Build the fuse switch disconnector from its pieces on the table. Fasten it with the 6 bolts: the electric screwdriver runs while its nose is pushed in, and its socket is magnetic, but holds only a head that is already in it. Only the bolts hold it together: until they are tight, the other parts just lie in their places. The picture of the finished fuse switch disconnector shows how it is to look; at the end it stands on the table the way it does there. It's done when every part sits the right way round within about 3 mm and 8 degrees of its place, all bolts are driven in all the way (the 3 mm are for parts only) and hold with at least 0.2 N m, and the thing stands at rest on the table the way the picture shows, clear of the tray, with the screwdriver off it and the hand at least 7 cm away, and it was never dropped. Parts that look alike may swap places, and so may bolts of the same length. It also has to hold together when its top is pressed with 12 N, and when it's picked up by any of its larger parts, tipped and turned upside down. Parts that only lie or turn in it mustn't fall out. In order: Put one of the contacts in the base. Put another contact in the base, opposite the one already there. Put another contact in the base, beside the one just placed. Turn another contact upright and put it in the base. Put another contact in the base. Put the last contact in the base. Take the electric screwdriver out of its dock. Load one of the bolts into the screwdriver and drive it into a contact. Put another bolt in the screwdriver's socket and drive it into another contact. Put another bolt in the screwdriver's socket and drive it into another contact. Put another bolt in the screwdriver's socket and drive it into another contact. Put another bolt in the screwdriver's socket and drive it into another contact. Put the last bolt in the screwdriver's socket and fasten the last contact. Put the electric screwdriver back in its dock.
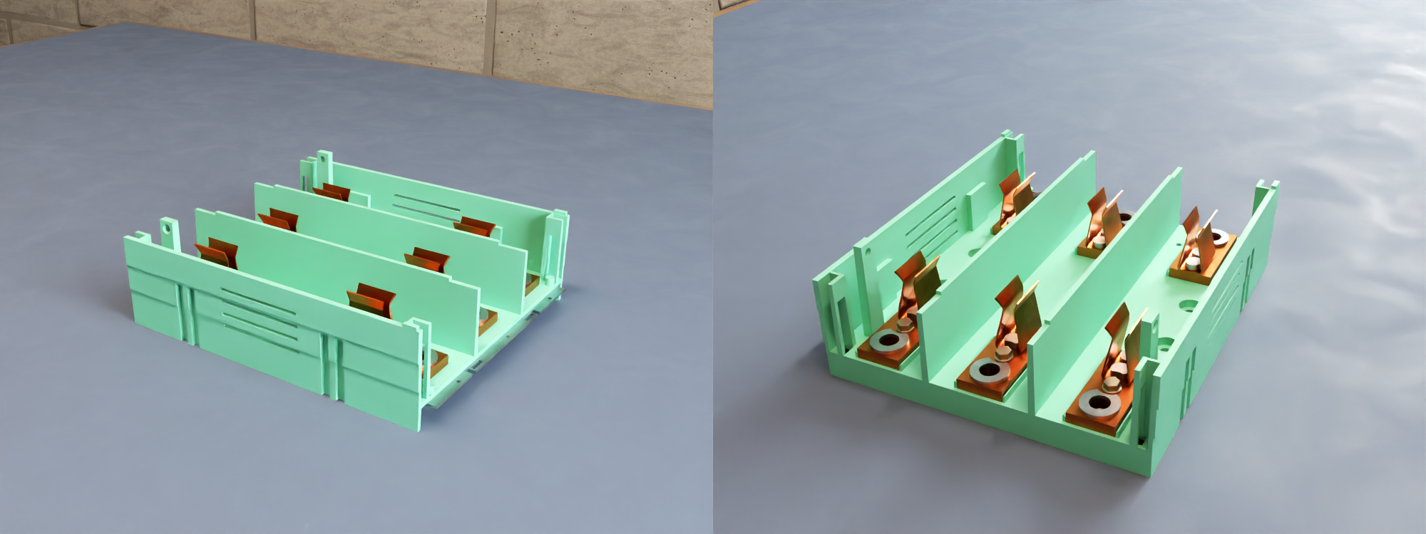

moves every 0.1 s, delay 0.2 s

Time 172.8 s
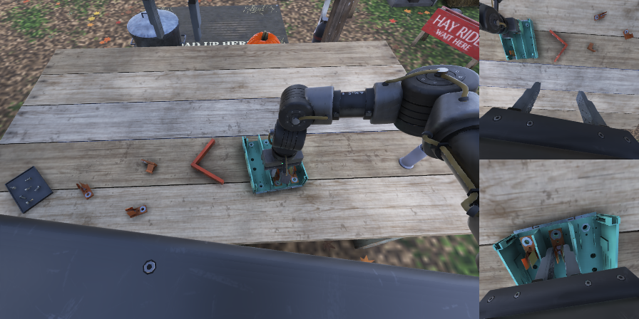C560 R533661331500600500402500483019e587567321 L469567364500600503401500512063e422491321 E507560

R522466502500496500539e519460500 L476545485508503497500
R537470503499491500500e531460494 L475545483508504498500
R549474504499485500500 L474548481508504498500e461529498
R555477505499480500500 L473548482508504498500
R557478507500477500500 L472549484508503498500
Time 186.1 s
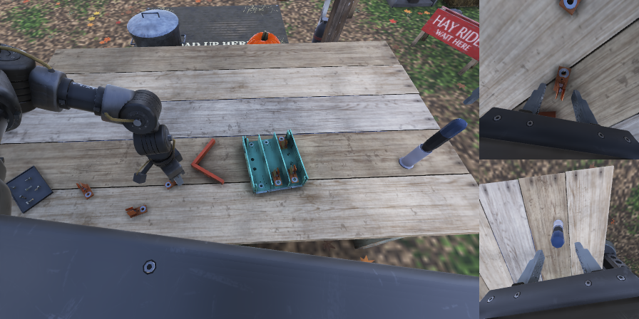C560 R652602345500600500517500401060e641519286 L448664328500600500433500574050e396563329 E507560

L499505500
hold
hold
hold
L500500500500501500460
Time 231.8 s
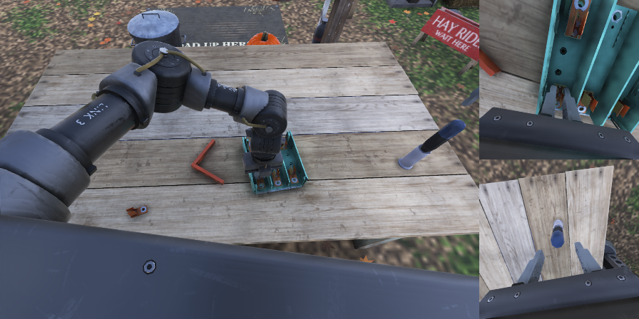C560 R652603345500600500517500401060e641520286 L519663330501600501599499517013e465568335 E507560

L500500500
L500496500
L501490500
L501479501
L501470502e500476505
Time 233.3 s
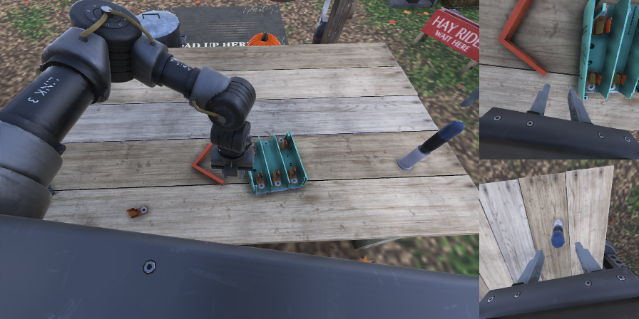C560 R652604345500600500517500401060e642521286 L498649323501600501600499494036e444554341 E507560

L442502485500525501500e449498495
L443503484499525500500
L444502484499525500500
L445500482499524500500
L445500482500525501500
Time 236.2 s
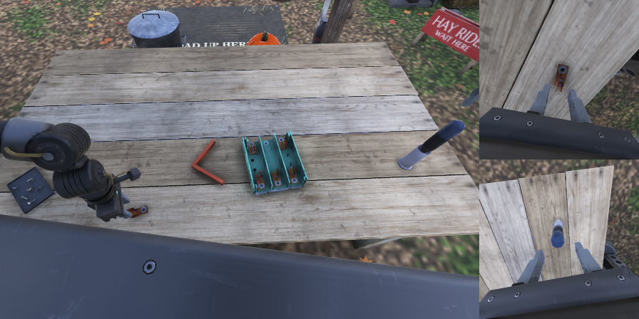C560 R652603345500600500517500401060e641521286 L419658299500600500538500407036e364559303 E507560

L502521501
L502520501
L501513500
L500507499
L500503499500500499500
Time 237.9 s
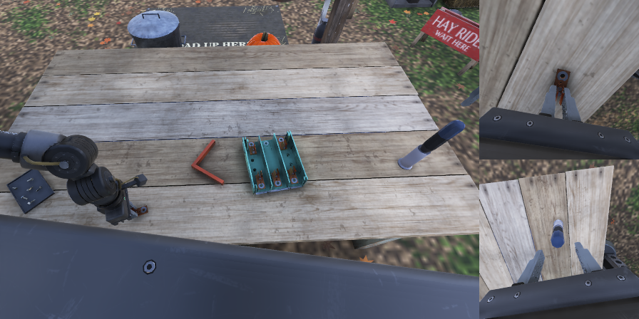C560 R652603345500600500517500401060e641521286 L419668299501600500538500407013e365565303 E507560

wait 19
L500496500500500500490
L499490500e500492503
L502483501
L507476503
L517474508500497500500
L529477515500494500500
L541482522500490501500
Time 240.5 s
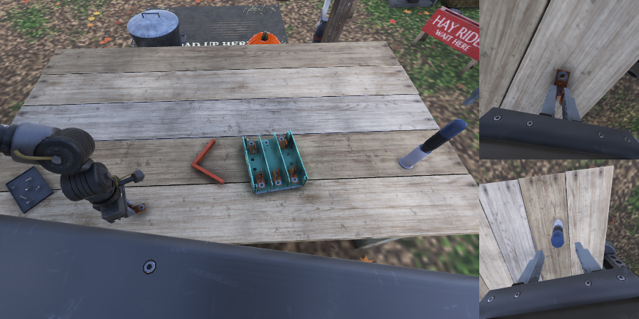C560 R652602345500600500517500401060e641520286 L420661299501600500538500407013e366561305 E507560

L549485525499485501500
L553488526499481500500
L554490526500479500500e559489539
L553492526500479500500
L551491526501479500500
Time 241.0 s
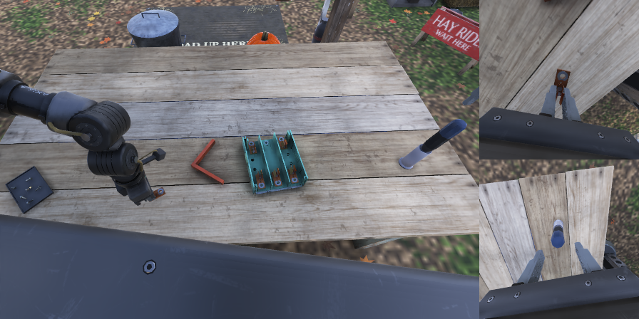C560 R652603345500600500517500401060e641520285 L439652309500600500555500416013e386556324 E507560

L550491526500478499500
L550490525500479500500
L551490526500479500500
L553490528501479500500e550491512
L552491530501478499500
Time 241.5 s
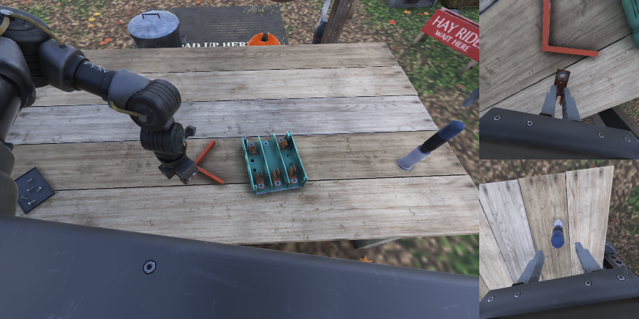C560 R652604345500600500517500401060e641521286 L464649322500600500580499440013e411553336 E507560

L552491530501478499500
L550493527500479500500
L551492527501479500500
L552493528501479500500
L552494530501479500500e551497497
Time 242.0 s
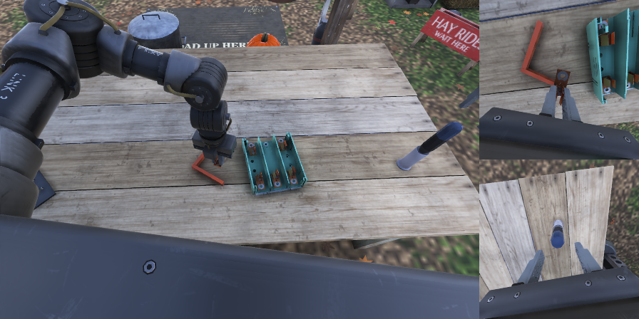C560 R652605345500600500517500401060e642522286 L488647335501600500596499472013e433552341 E507560

L553496531500479500500e556491494
L552498531501481499500
L550503529501485499500
L546507526501489500500
L535516519501494500500
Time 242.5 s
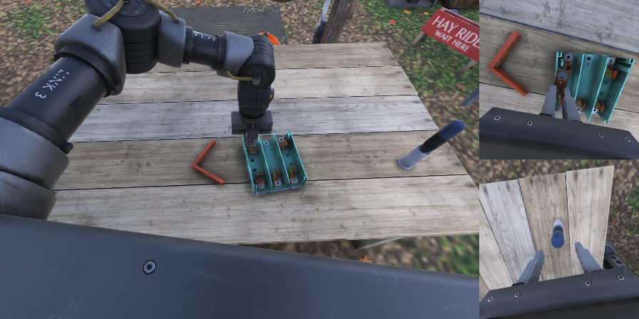C560 R652603345500600500517500401060e641520286 L513642350500600500600500507013e459548339 E507560

L522524512
L510531506
L503534502
R499499500 L499530500500500500500
L499523498
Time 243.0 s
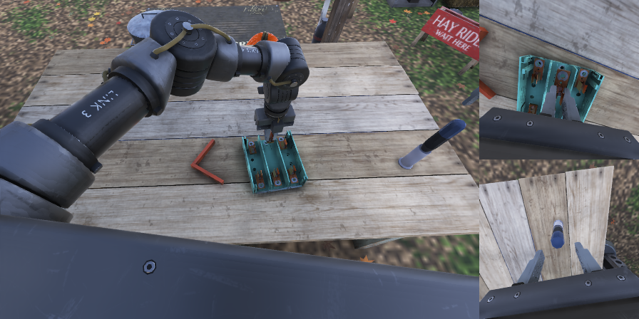C560 R652603345500600500517500401060e641520286 L529650358501600500598499517013e478556332 E507560

L498513498
hold
L499501500
hold
hold
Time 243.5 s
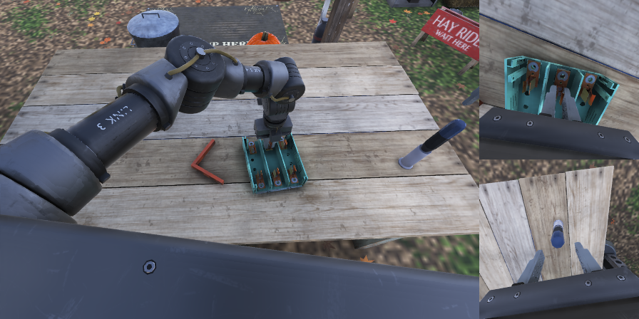C560 R652603345500600500517500401060e641520286 L529660358501600500598499517013e481563330 E507560

hold
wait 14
L500501500
L501504500
L501506500
L500505500
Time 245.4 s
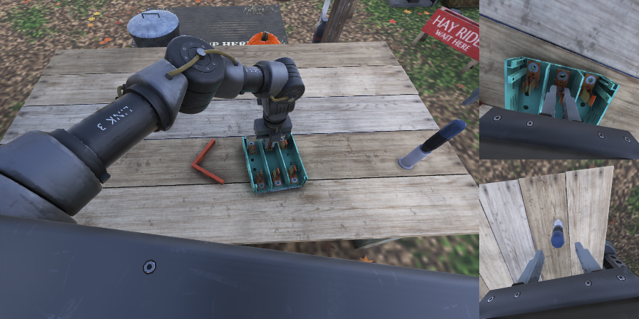C560 R652603345500600500517500401060e641520286 L529660358501600500598499517013e481563330 E507560

L500504500
L500503500
L500504500
L500503500
hold
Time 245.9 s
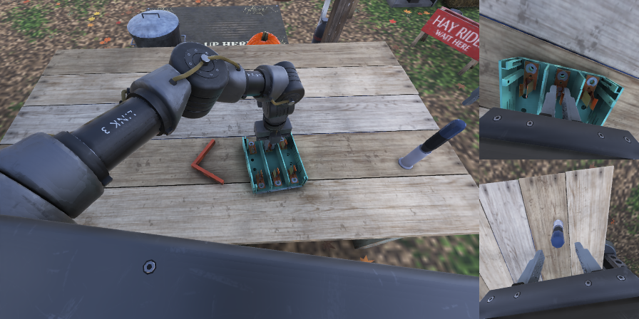C560 R652603345500600500517500401060e641520286 L529663358501600500599499517013e482565329 E507560

L500502500
hold
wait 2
Le502506497
hold
hold
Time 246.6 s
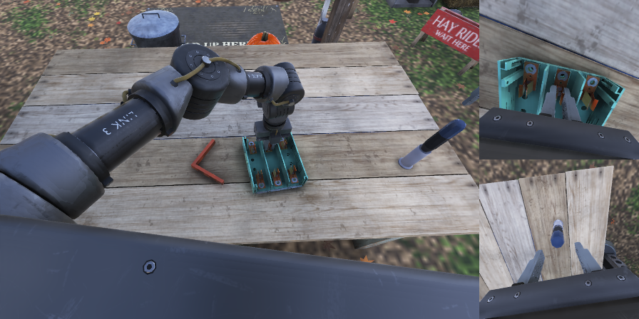C560 R652603345500600500517500401060e641520286 L529663358500600500599499517013e483565328 E507560

hold
hold
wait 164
L500502500499500500514
R499504502500501500500 L500502500499500500506
R498509503500503500500
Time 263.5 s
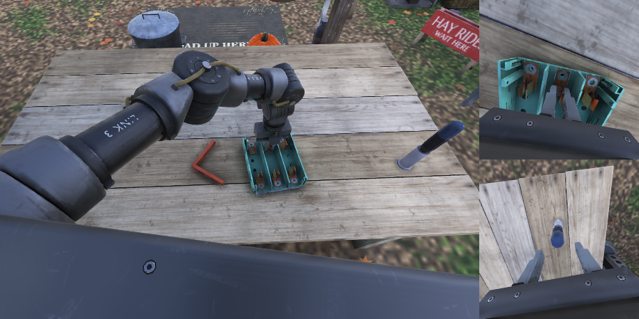C560 R652604345500600500517500401060e642521286 L529664358500600500599500517013e483568328 E507560

R499512503500503500500 L499497500
R500511501500502500500 L500489500
R500507500 L499476500
L497467498
L490466498
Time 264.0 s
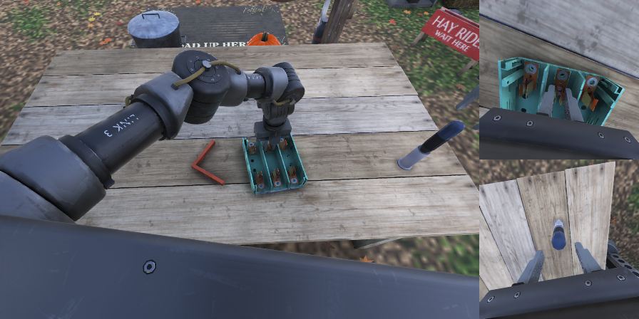C560 R652608346500600499514500401060e641523287 L529663358500600500599500517019e483567328 E507560

L483473498500500500494
L471482496500501500500
L460490493500502500500e452487518
L449494490500504500500e445483518
L443497488499505500500
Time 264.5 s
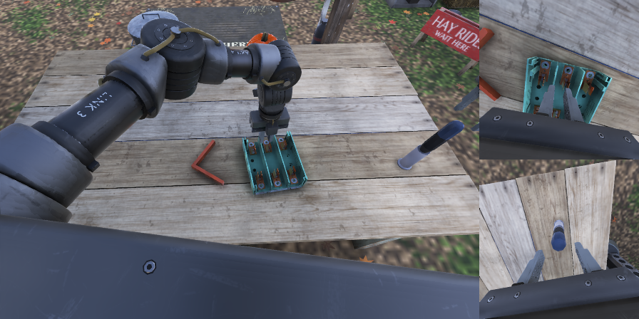C560 R652608346500600500514500401060e641524287 L523650357500600500599500517013e471558335 E507560

L439498487499507500500
L438500487499508500500
L440501487500509500500
L443501487499508501500
L444500488499508501500
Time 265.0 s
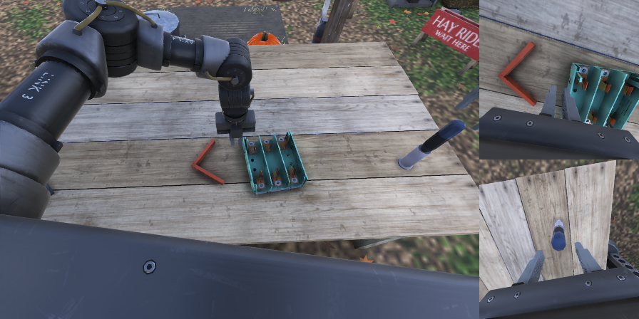C560 R652608346500600500514500401060e642523287 L497647352501600500600499508013e443551341 E507560

L444500490499509500500
L442500489500509500500
L441500487500509500500
L440501485500508500500
L440502486500508500500
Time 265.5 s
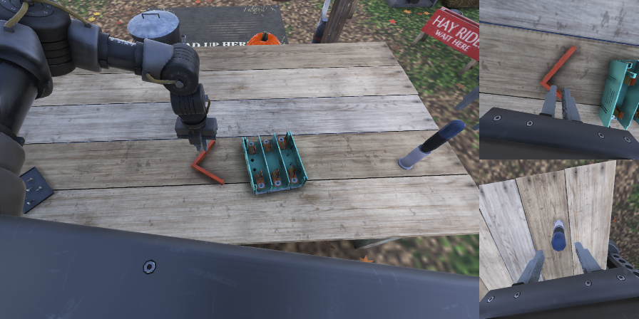C560 R652608346500600500514500401060e641523287 L469648346500600500600500493013e416550338 E507560

L441502487500509500500
L442501487500509500500
L443502488500509500500
L443503489499508501500e455495468
R500500500 L443503490499508501500
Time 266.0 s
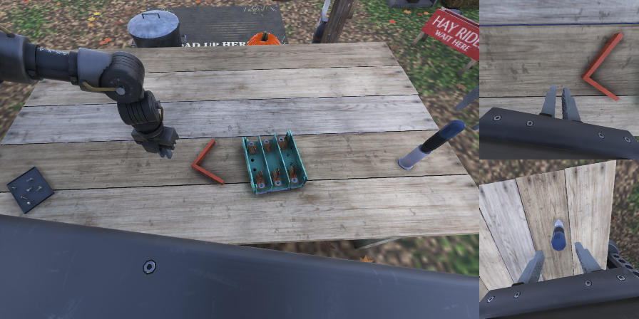C560 R652608346500600500514500401060e642523287 L444648340501600501598499480013e389549327 E507560

L443503489500508500500
L443504488500509500500
L443502490500509500500
L441502490500509500500
L438503489500508500500
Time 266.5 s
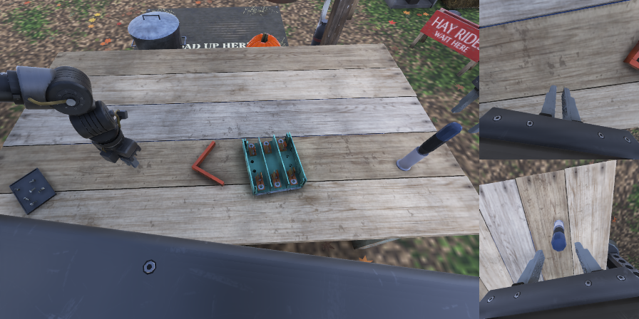C560 R652610346500600500514500401060e642525287 L414652334501600500594499465013e368550309 E507560

L438503488500508500500
L440503488500508500500e476504456
L443503489500509500500
L443504491500509501500
L442503492501509501500e488504469
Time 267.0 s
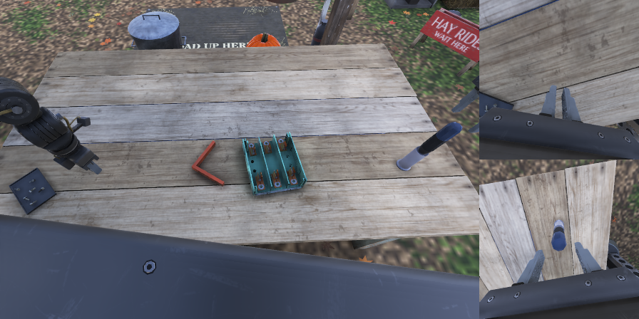C560 R652610346500600500514500401060e642525287 L388653329501600500589499454013e354550288 E507560

L440503490501508501500
L439503488500507500500
L442504489500506500500
L445508489500505500500
L451510488500504501500
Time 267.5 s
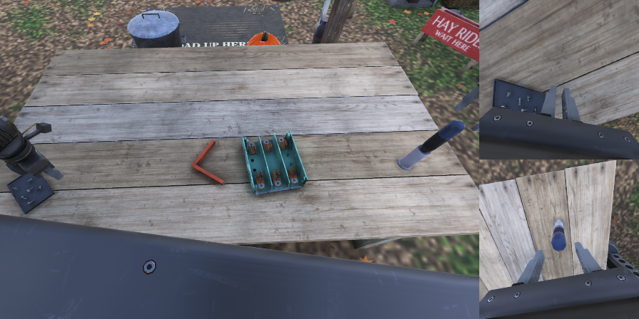C560 R652608346500600500514500401060e642523287 L357653324501600500581500441013e348550273 E507560

L459512489
L469514491
L481515495
L491513498
L498508500500501500500
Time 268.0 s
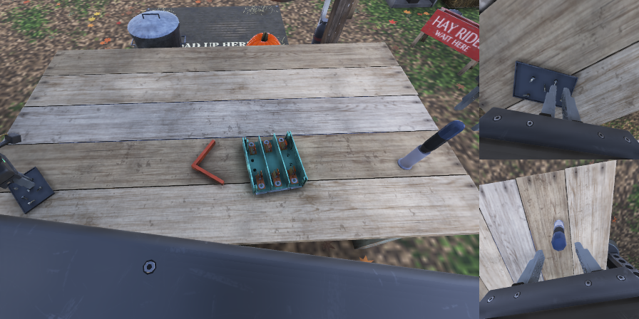C560 R652608346500600500514500401060e642523287 L337657319500600500577500437013e348552271 E507560

L500504500
hold
hold
hold
hold
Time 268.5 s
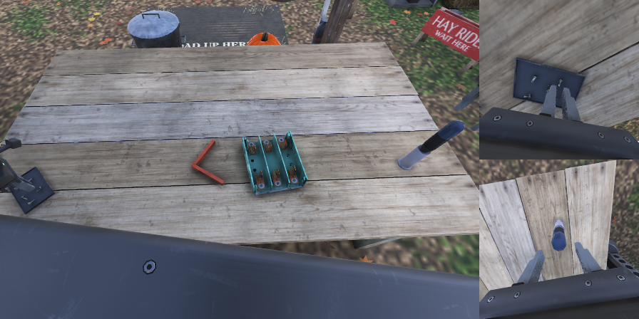C560 R652608346500600500514500401060e642524287 L333662318500600500577500436013e348553273 E507560

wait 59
R500503500 L500503500
R500508500 L500508499
R501517500 L500514499
R501528500 L500517499
R501535500 L500516500
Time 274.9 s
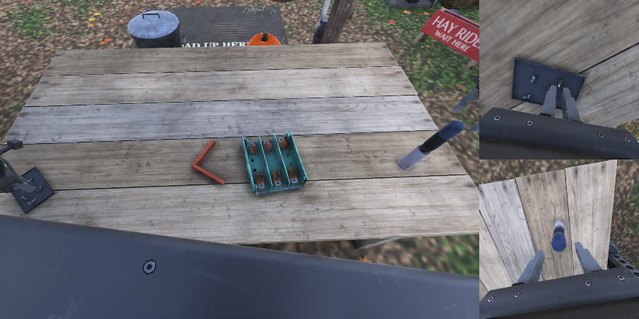C560 R652609346500600500514500401060e642524287 L333663318500600500577500436013e349553274 E507560

R501537500 L500511499
R501533500 L500506500
R500528500
R500520500 L500501500
R499512500
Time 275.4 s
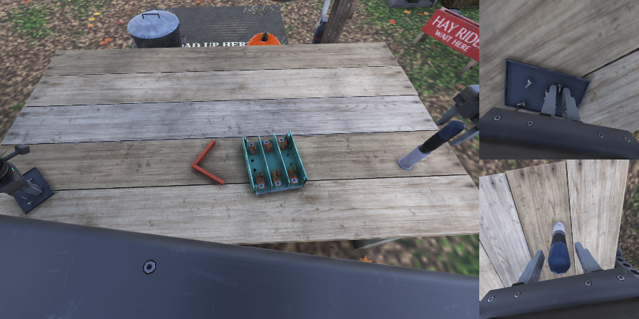C560 R652624346500600499514499401060e642533289 L333669317500600500577500436013e350556276 E507560

R500506500 L500501499500500500487
R500504499
R500502500500500500460
R500501500500500500460
R500499500500500500460
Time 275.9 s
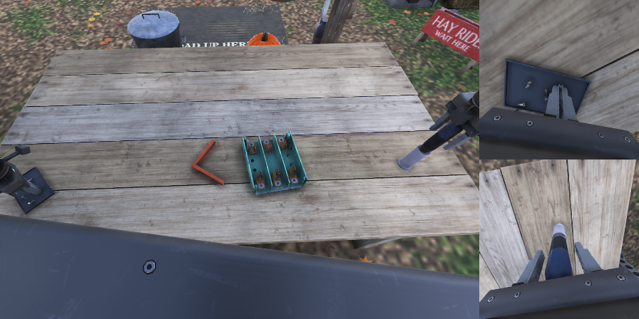C560 R652631346500600500514500401060e642537290 L333670317500600500577500436003e350556277 E507560

R500500500500500500460
R500499500500500500465
hold
R500500500
hold
hold
hold
R500501500
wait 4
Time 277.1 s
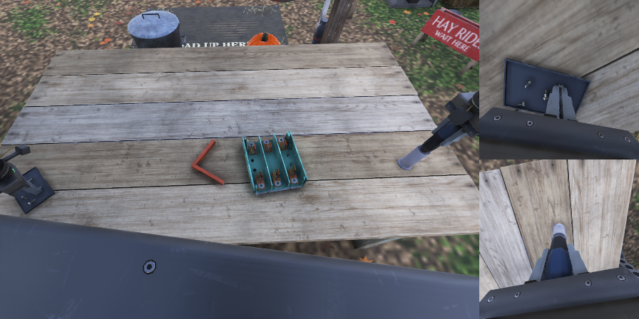C560 R652631346500600500514500401033e642537290 L333670317500600500577500436003e350556277 E507560

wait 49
R500499500 L500498500
R499493500 L500493500
R498483500e503496495 L503486500
R497468500 L511480501501500499500
R497455499 L522478501502501498500
R498447500e498469495 L537481503503501496500
R498447499 L550486505504502493500
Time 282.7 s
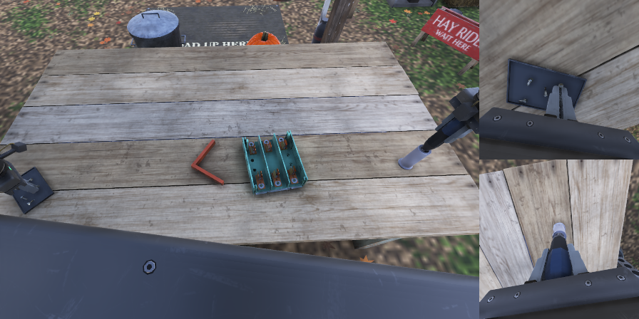C560 R651625346500600499514499401033e643535288 L334665317500600500577500436003e348554273 E507560

R495456499 L558492505507502490500
R488468498 L561495505509503487500
R474481497 L560496504510503486500
R459488497e498488496 L561495505511503485500
R447493498e495486500 L562495504511503485500
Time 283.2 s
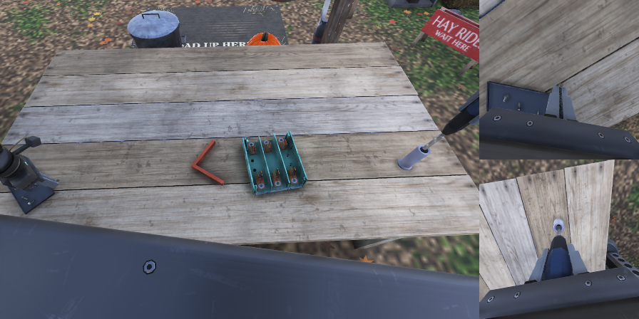C560 R649605345500600500514500401033e642523286 L357659319512599509575497434003e346551265 E507560

R441495499e490483505 L561495504512503485500
R439497498 L561494504512503485500
R438499497 L562495503512503485500
R439498496e486494514 L561494504512503485500
R439497495 L560494503512503485500
